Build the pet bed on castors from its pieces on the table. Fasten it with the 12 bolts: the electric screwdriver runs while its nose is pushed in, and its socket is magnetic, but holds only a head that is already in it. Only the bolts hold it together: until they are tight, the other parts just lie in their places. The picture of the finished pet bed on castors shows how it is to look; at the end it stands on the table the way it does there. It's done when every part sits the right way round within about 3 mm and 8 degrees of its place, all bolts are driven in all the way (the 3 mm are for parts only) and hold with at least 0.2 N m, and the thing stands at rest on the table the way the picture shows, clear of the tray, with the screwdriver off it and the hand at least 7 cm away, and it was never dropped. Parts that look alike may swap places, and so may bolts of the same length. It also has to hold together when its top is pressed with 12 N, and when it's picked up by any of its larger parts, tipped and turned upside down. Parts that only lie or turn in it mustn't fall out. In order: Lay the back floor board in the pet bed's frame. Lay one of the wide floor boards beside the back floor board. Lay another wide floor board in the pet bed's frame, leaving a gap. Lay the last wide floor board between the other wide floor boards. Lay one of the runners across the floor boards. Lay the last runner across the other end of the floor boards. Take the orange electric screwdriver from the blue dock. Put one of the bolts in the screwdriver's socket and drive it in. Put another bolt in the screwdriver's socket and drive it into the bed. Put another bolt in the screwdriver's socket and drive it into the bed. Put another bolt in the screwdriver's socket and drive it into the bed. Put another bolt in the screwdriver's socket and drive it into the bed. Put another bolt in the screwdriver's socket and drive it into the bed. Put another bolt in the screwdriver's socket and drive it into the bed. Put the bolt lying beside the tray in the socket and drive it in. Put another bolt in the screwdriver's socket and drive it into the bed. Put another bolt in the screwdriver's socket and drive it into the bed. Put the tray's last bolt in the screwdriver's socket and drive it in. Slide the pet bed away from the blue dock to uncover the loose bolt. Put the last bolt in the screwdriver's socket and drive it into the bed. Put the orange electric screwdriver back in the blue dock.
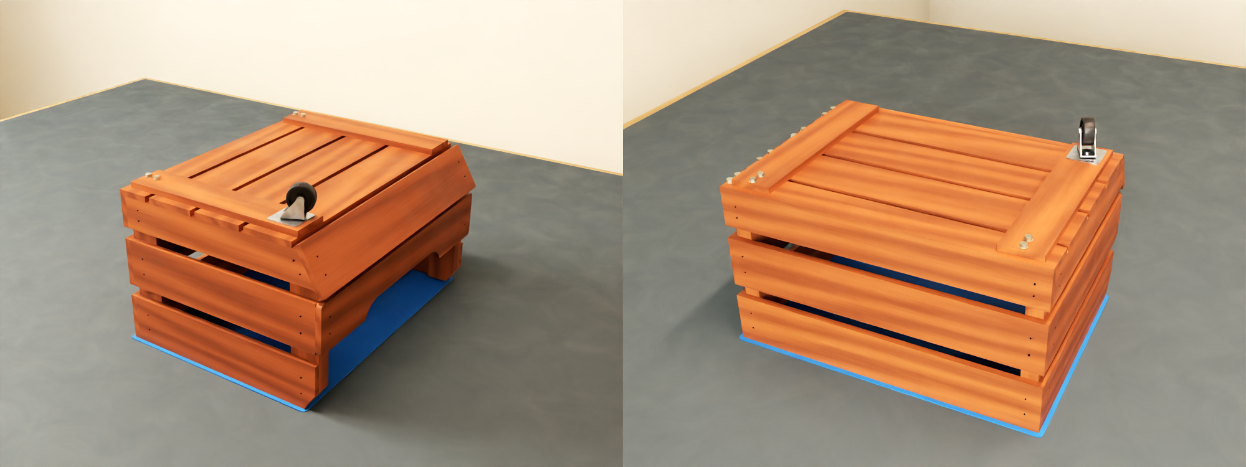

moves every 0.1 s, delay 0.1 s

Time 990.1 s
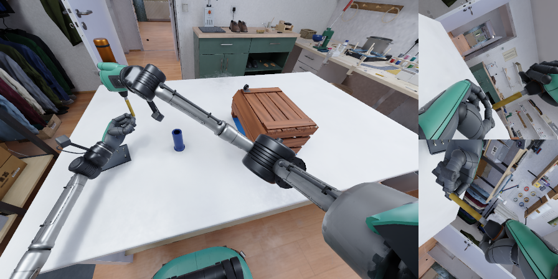C547 R431553363477512596404515475000t535564602i520538567m506536567r490533563l478532560e538570294 L435586348584475547548496412000t518460606i519448608m506455563r490457556l478458551e414598220 E486537

hold
hold
Rr499511491
hold
Rl500508488
hold
hold
hold
hold
hold
hold
Rm500510492
hold
hold
hold
hold
hold
Rr499511492
hold
hold
Rl501509488
hold
hold
hold
hold
Ri501508489r498511491l500508488
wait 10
L500498499
Rl500508488 L500497499
Li501505498
Ri500508489
Rr499511491
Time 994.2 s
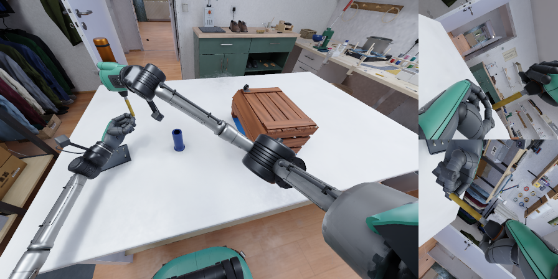C547 R431553363477513596404515475000t535564602i520538567m506536567r491533563l478531560e538570294 L435585348584475547548496412000t518460606i519448608m506455563r490457556l478458551e414598220 E486537

L501498499
hold
hold
L500499500i501505497
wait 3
Ri501508490
L501498499t502489494i501508495m500501501
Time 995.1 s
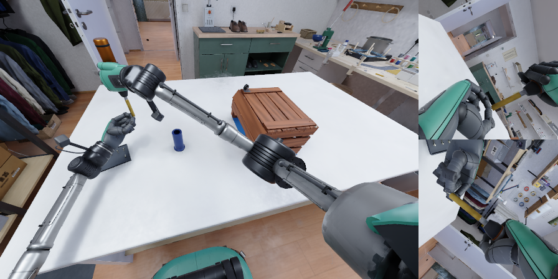C547 R431553363477513596404515475000t535564602i520538567m506536567r491533563l478531560e538570294 L435585348584475547548496412000t518460606i519448608m506455563r490457556l478458551e414598220 E486537

L501497499500500501500t503484489i503514490r500500501l500500501
L501496499t503481487i503516488
L500495499499500501500i504517488r499500500l501500500
L501494499499500501500m500499499l500500499
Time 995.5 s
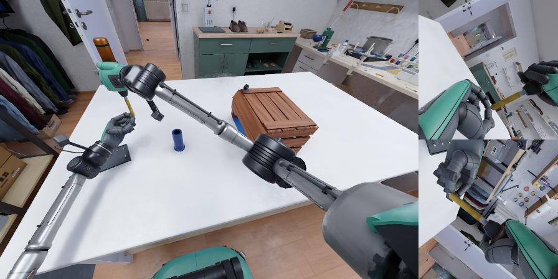C547 R431553363476513596404515475000t535564602i520538567m506536567r491533563l478531560e538570295 L435584348585476548548496412000t517460606i519448608m506456564r490457557l478458552e412598220 E486537

L501494499r500499499
L501495499500500501500
L501495499
L500495499
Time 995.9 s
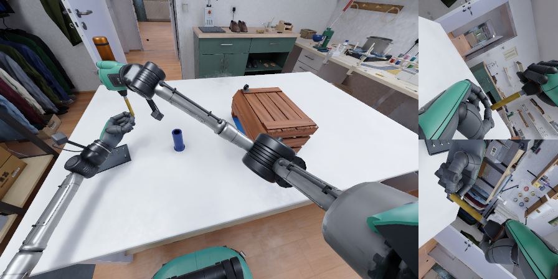C547 R431552363476514596404515474000t535564602i520538567m506536567r491533563l478531560e538570295 L435583347585477548548496412000t517460606i519448608m506455563r490457556l478458551e411597219 E486537

hold
Lt504481486
L501497500
Lt504481486
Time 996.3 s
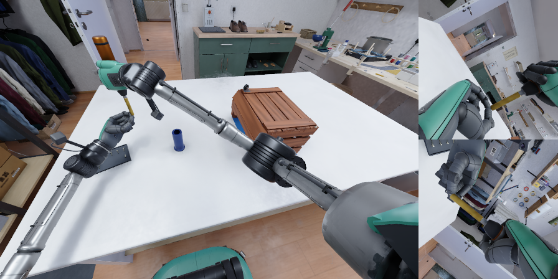C547 R431552363476514596404514474000t535564602i520538567m506536567r491533563l478531560e538569295 L435583347585477548548496412000t517460607i519448608m506455563r490457556l478458551e411597219 E486537

hold
hold
hold
hold
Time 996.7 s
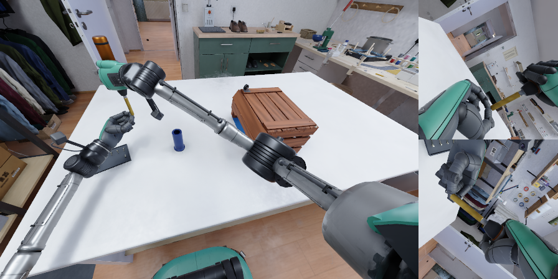C547 R431552363476514596404515474000t535564602i520538567m506536567r491533563l478531560e538569295 L435583347585477548548496412000t517460607i519448608m506455563r490457556l478458551e411597219 E486537

hold
hold
hold
L501498500
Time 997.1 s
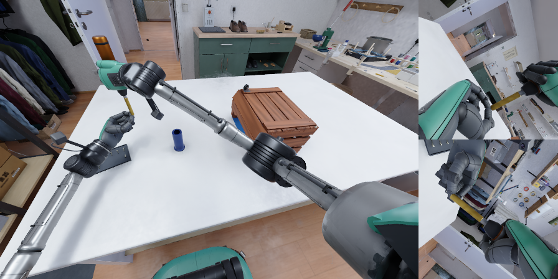C547 R431552363476514596404515474000t535564602i520538567m506536567r491533563l478531560e538569295 L435583347585477548548496412000t517460607i519448608m506455563r490457556l478458551e411597219 E486537

L501501500e500499501
Rr499511492 L500504501501500499500t503487492i503511493
L500505501t501497498i501503498
Rl500509489 L501505501500500499500t500501500i500499500
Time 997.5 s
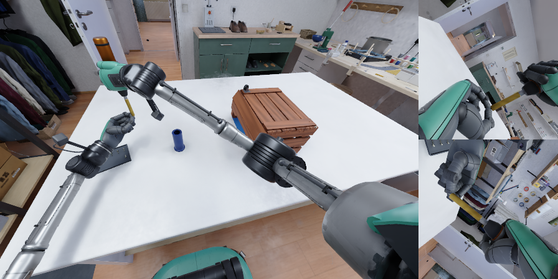C547 R431553363476514596404515475000t535564602i520538567m506536567r491533563l478531560e538570295 L435585348585476547548496412000t517460607i519448608m506455563r490457556l478458551e413598220 E486537

L500503501t500502500i500498500
L500503501t500503500i500497500
Rm499510492 L500503500499500501500t500503500i499497500
L500504499499500502500t500505500i499494500m500501503r500501502l500501501
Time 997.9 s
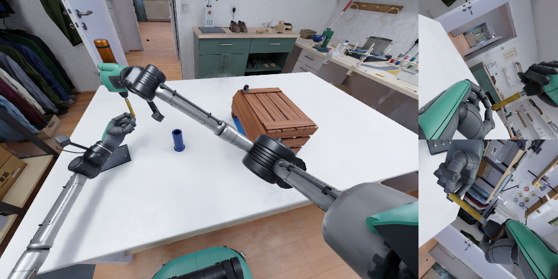C547 R431553363477513596404515475000t535564602i520538567m505537567r491533563l478532560e538570294 L435586348585476547548496412000t517463607i519446608m506455563r490457556l478458551e413598221 E486537

L499505499500500503500t500503500m500501506r500502506l500500503
L500507499500500504500t500501500m500503506r500501504l501501503
Rr498510491l500508488 L500506499501500504500i500499500m500501506r500503504l501502506
Rm500510492 L500505499501500503500m500499504r500502504
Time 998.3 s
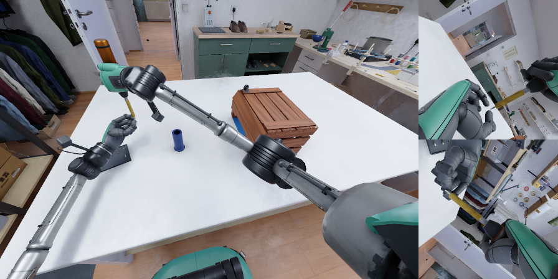C547 R431553363477512596404515475000t535564602i520538567m505537567r491533563l478532560e538570294 L435588348586480547548498412001t517465607i518441608m506457569r490459561l478460555e413598220 E486537

Lm500499504l500500503
Lr500499503l500500502
Lm500500502r500500502
Lm500500502r500500501
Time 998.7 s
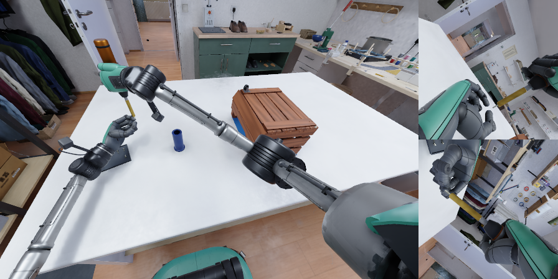C547 R431553363477512596404515475000t535564602i520538567m505537567r490533563l478532560e538570294 L435589348586481547548499412001t517465607i518441608m506456573r490460565l478461559e414598221 E486537

Lr500500501l501500501
Rr499511491
hold
hold
hold
Ri501508489
Rm500510492
hold
Rl500508487
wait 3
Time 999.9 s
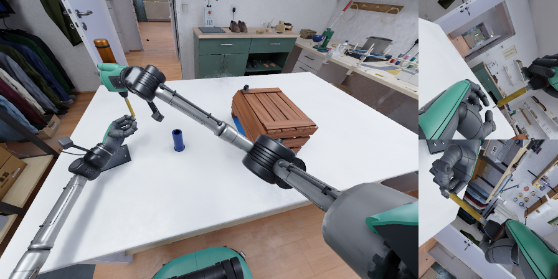C547 R431553363477512596404515475000t535564602i520538567m505537567r491533563l478532560e538570294 L435589348586481547548499412001t517465607i518441608m506457574r490460566l479461560e414598221 E486537

hold
hold
hold
Rl501508488
Rr499511491
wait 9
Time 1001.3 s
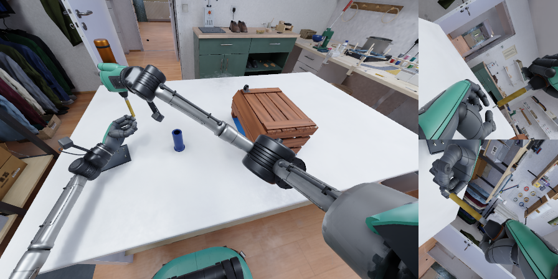C547 R431553363477512596404515475000t535564602i520538567m505537567r491533563l478532560e538570294 L435589348586481547548499412001t517465607i518441608m506457574r490460566l479461560e414598221 E486537

Ri500508489l500508488
hold
hold
hold
hold
hold
hold
Ri501508489
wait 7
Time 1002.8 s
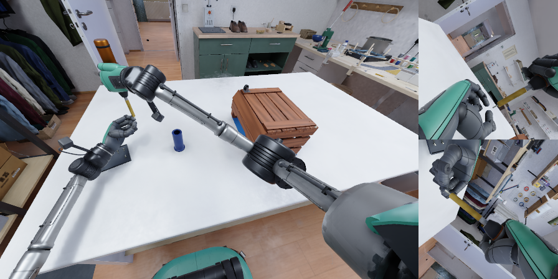C547 R431553363477512596404515475000t535564602i520538567m505537567r491533563l478532560e538570294 L435589348586481547548499412001t517465607i518441608m506457574r490460566l479461560e414598221 E486537

hold
hold
hold
hold
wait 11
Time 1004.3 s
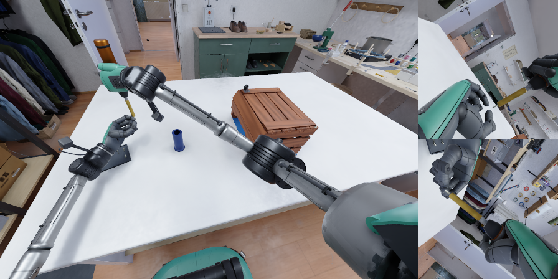C547 R431553363477512596404515475000t535564602i520538567m505537567r491533563l478532560e538570294 L435589348586481547548499412001t517465607i518441608m506457574r490460566l479461560e414598221 E486537

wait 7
Rr498510491 L501500500
R501496499 L500502500500500501500
R502492499 L500503499501501502500
R508484499 L497506498503505506500
R516477498499499500500 L494508498505509512500
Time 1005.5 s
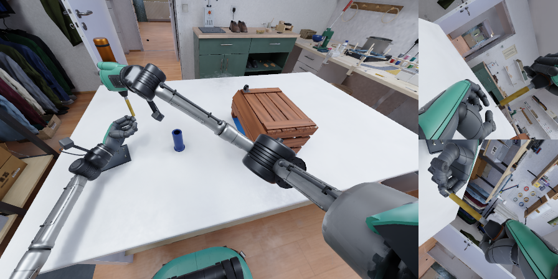C547 R432551363477512596404515475000t535564602i520538567m505537567r490533563l478532560e539569295 L435590348587482546547501412001t517465607i518441608m506457574r490460566l479461560e414598222 E486537

R526470497 L491509497507514519500e484486518
R533467497499498500500e529486512 L489509495509518524500
R536465497 L487509494510520526500
R537464497500498500500 L488509493511520527500
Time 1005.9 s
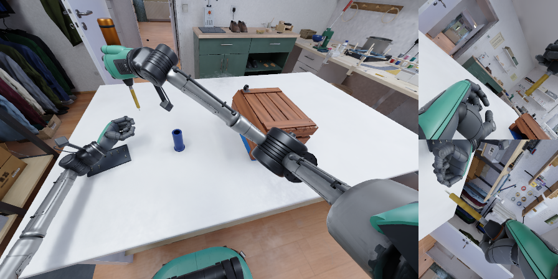C547 R443539362474512596405514473000t535564602i520538567m505537567r490533563l478532560e549565299 L431595346597504525524521405001t517465607i518441608m506456574r490460566l479461560e407591231 E486537

R538463497 L489509493511520527500
R539463497499499499500 L490508493510520527500
R538463497499498499500r499511492 L491508493510521527500
R538464498 L491508493510521527500
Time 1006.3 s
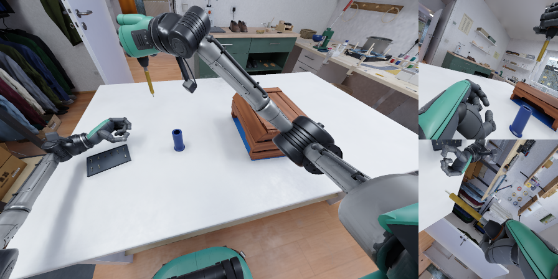C547 R458525360472512595406515471000t535564602i520538567m505537567r490533563l478532560e561558302 L427601342592539501485538409001t517465607i518441608m506456574r490460566l479461560e403580244 E486537

R538464498499499500500 L492508493510520527500
R539465497499498500500 L492509493510520527500
R541469497499498500500 L492509492511520527500
R544475497499498500500 L493509492511521527500
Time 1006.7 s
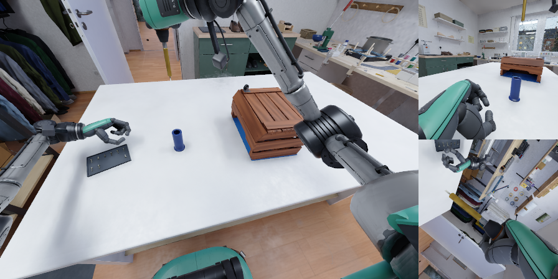C547 R474511359469512594407515468000t535564602i520538567m505537567r491533563l478532560e571552302 L422606338568572485445537425001t517465607i518441608m506456574r490460566l479461560e402571253 E486537

R547484497499498500500 L494510491510520527500
R549491497499498500500 L494510491509519526500
R550496497499498500500 L495511492508515521500
R550497497499498500500 L497511495506511515500e495496497
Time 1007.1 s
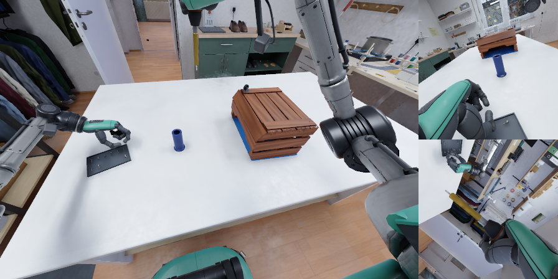C547 R493505358466512593408515465000t535564602i520538567m505537567r491533563l478532560e585552296 L418611335532593483416519449001t517465607i518441608m506456574r490460566l479461560e400567253 E486537

R551497497499498500500 L498510497503506508500
R551497497499498499500 L499506499
R552498497498498499500 L500504499500501500500
R552498497499498500500
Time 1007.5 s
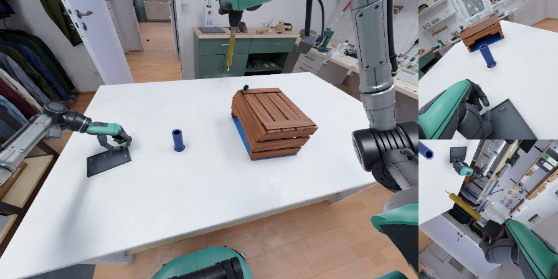C547 R514504356463512592409515462000t535564602i520538567m505537567r491533563l478532560e599554287 L417616334521597485411512456001t517465607i518441608m506456574r490460566l479461560e400567253 E486537

R552499497499498500500
R551500497499498500500
R549504497499498500500
R546511498498498499500r499510491
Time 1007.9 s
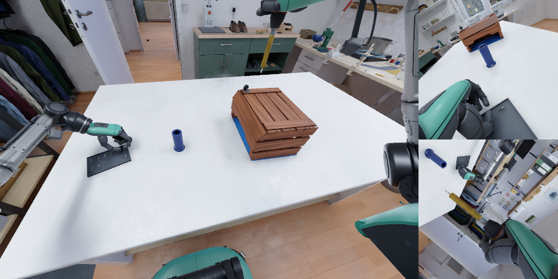C547 R535504355460511591410514459000t535564602i520538567m505537567r491533563l478532560e607556278 L417616334521597485411513457001t517465607i518441608m506456574r490460566l479461560e400567253 E486537

R544521498498498499500
R542528497
R540533497499499500500l500508488
R538533497499498499500
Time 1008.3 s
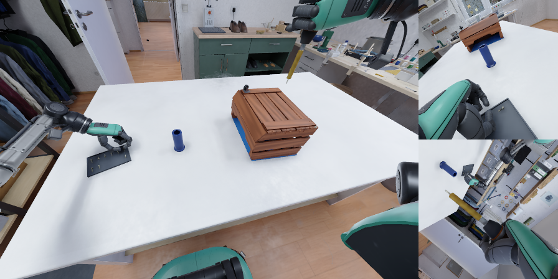C547 R552513353457511590411514456000t535564602i520538567m505537567r491533562l478532560e609565269 L417616334521597485411513457001t517465607i518441608m506456574r490460566l479461560e400567253 E486537

R538533497
R539533498498499499500
R540534498498498500500
R540534498
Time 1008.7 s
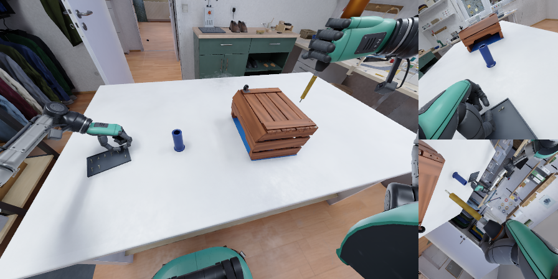C547 R568527352455511589413515454000t535564602i520538567m505537567r491533562l478532559e607574263 L417616334521597485411513457001t517465607i518441608m506456574r490460566l479461560e400567253 E486537

R539534497498499499500r499511492
R536532498499499499500
R529528498499499500500
R521523499498499499500
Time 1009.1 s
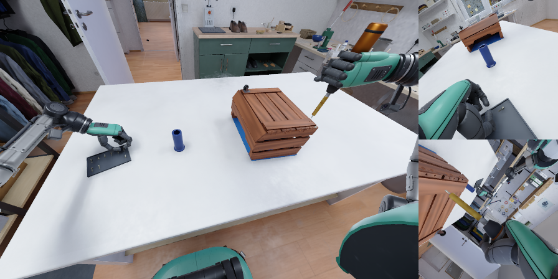C547 R584540351453510587414514452000t535564602i520538567m506537567r491533562l478532559e606578259 L417616334521597485411513457001t517465607i518441608m506456574r490460566l479461560e400567253 E486537

R512515499
R505507499
R501503499
R500500500
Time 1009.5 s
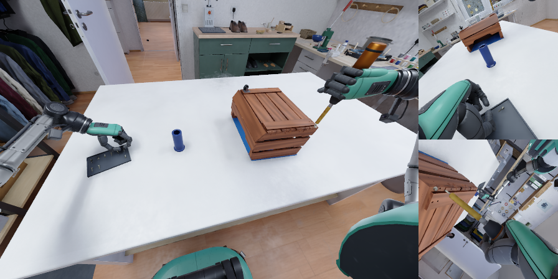C547 R588546351452511587414514451000t535564602i520538567m506537567r491533562l478532559e606579258 L417616334521597485411513457001t517465607i518441608m506456574r490460566l479461560e400567253 E486537

hold
hold
hold
hold
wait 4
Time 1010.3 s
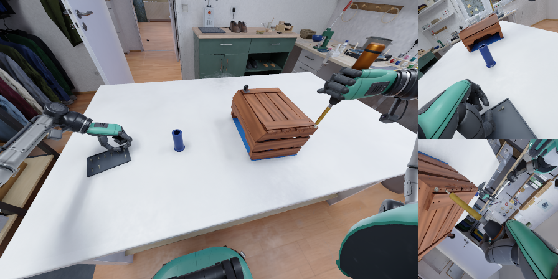C547 R588546351452512587414514451000t535564602i520538567m506537567r491533562l478532559e606579258 L417616334521597485411513457001t517465607i518441608m506456574r490460566l479461560e400567253 E486537

hold
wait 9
Rr498510492
hold
R500500500
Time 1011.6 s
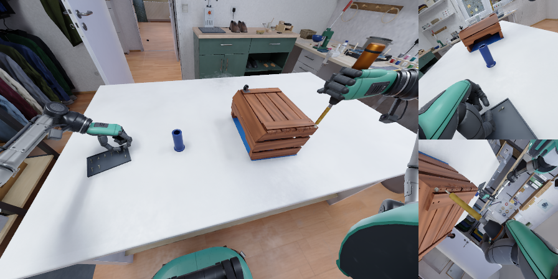C547 R588546351452512587414514451000t535564602i520538567m506537567r490533562l478532559e606579258 L417616334521597485411513457001t517465607i518441608m506456574r490460566l479461560e400567253 E486537

R501501501500500500500i500508490
R501501501
R500502501
R500502500
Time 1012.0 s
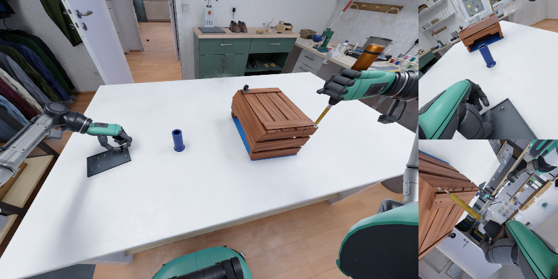C547 R588547351452511587414514451000t535564602i520538567m505537567r490533562l478532559e605579259 L417616334521597485411513457001t517465607i518441608m506456574r490460566l479461560e400567253 E486537

R500503500
R500502499
R500501499
hold
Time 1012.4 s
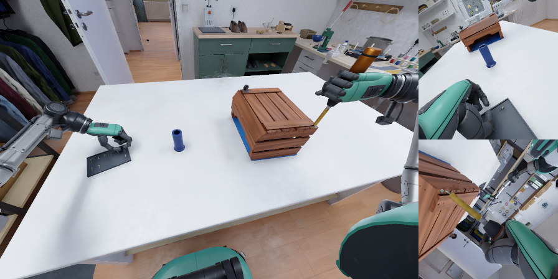C547 R588548351452511587414514451000t535564602i520538567m505537567r490533562l478532559e605580258 L417616334521597485411513457001t517465607i518441608m506456574r490460566l479461560e400567253 E486537

R500499500i501508490r499511492
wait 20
Rr499510491
hold
hold
Rm499510493
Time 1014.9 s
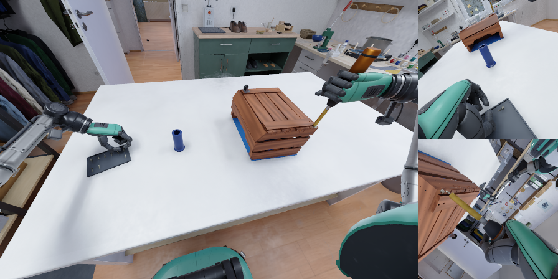C547 R588548352452511587414514451000t535564602i520538567m505537567r491533563l478532560e605580258 L417616334521597485411513457001t517465607i518441608m506456574r490460566l479461560e400567253 E486537

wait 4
Rr499511492
hold
hold
Rl501508489
hold
hold
R500500499m500510492 L501502497500496500500
R500501499 L502505493500492500500
R500501499l500508489 L503508490501489500500
R500501499 L503509489501488500500
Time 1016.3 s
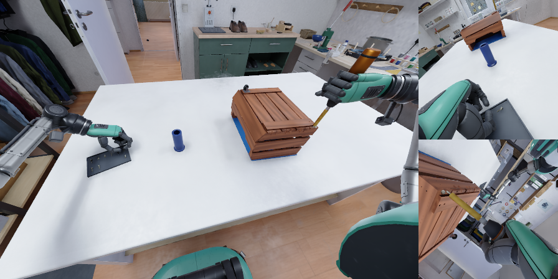C547 R588549352452511587414514451000t535564602i520538567m505537567r491533563l478532560e605580258 L417617332522597486414512450001t517465607i518441608m506456574r490460566l479461560e396570247 E486537

R500501500 L503508492500491500500
R499501500 L502507496500495500500
R499501501 L500505499
R499502501 L499505499
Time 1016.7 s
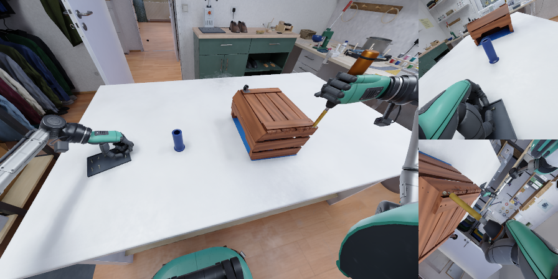C547 R588550352452511587414514451000t535564602i520538567m505537567r491533563l478532560e605580258 L419621330523597489420512441001t517465607i518441608m506456574r490460566l479461560e394573241 E486537

L499503499
R500503501e502500498 L498501498
R500503501 Li500501500
R499503501
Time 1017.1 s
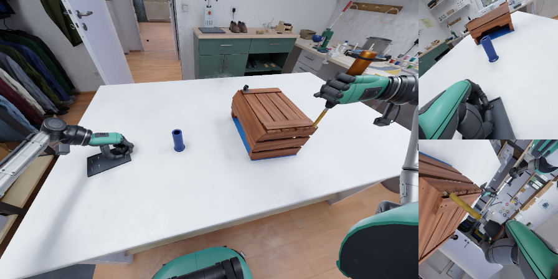C547 R588550352452512587414514451000t535564602i520538567m505537567r491533563l478532560e606580258 L418621329523597490420512441001t517464606i518441608m506456574r490460566l479461560e394573241 E486537

hold
R500503500
R500503500
hold
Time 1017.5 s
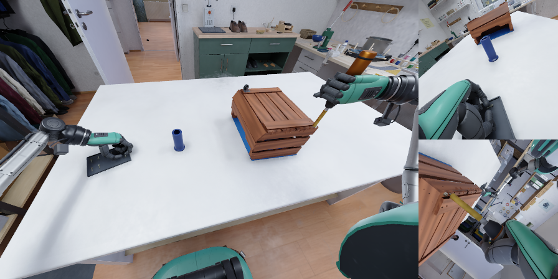C547 R588550352452513587414514451000t535564602i520538567m505537567r491533563l478532560e606580258 L418621329523597490420512441000t517464606i518441608m506456574r490460566l479461560e394573241 E486537

R500503501
R500504501
Rm500510492l500508489 Lt500501500
Rr498510492
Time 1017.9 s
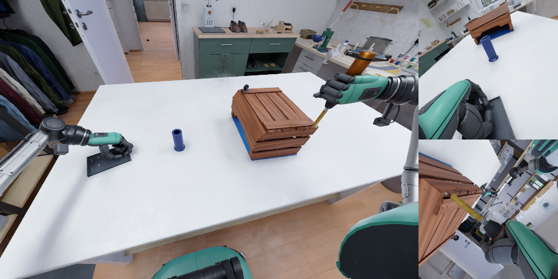C547 R588550352452513587414514451000t535564602i520538567m505537567r491533563l478532560e606580258 L418621329523597490420512441000t517464606i518441608m506456574r490460566l479461560e394573241 E486537

R500504500
hold
R500504501
R500504501
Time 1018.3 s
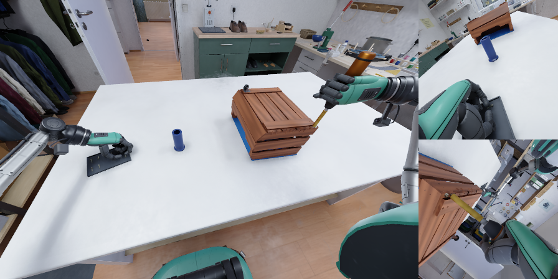C547 R588551352452513587414514451000t535564602i520538567m505537567r490533563l478532560e606580258 L418621329523597490420512441001t517465606i518441608m506456574r490460566l479461560e394573241 E486537

hold
R500505501
hold
hold
